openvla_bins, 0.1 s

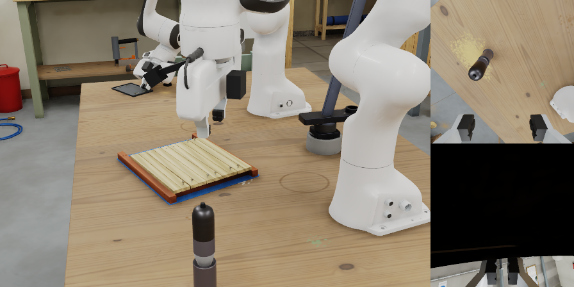R -271 -224 2037, -46 85 -26, 72 19 -67, 11. L -6 -36 825, 2 92 40, 31 -38 87, 60. Camera 625, -2 -92 -40

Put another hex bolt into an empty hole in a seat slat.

127 128 128 127 127 126 35 128 128 128 128 128 128 190
